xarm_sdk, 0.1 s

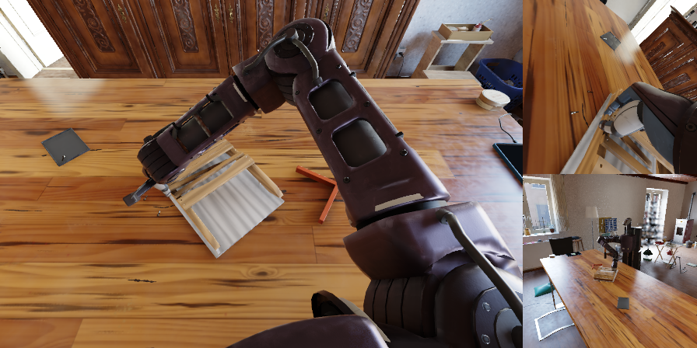R 493 61 73, -4 -1 -100, 93 36 -4, 3, tips 13 28 104, 14 50 106, 6 38 52, -8 36 48, -18 35 43. Base. Head -24 53. Camera 119 -31 545, 55 -24 -80, -41 -91 0
arm.set_servo_cartesian([493.0, 61.4, 73.4, -177.7, -0.4, 111.0])
arm.set_gripper_position(33)
arm.move_thumb(13.1, 28.2, 104.4)
arm.move_index(13.6, 49.8, 105.5)
arm.move_middle(5.5, 37.9, 52.4)
arm.move_ring(-8.2, 35.5, 47.5)
arm.move_little(-18.2, 35.1, 43.1)
base.move(0.0, 0.0, 0.0)
head.move(-24.0, 53.1)

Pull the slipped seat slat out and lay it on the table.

arm.set_servo_cartesian([491.0, 64.1, 74.9, -177.7, -0.4, 111.0])
arm.set_gripper_position(4)
arm.move_thumb(14.8, 39.8, 100.5)
arm.move_index(14.9, 39.4, 102.2)
arm.move_middle(5.5, 38.0, 52.3)
arm.move_ring(-8.3, 35.0, 48.1)
arm.move_little(-17.8, 34.4, 43.7)
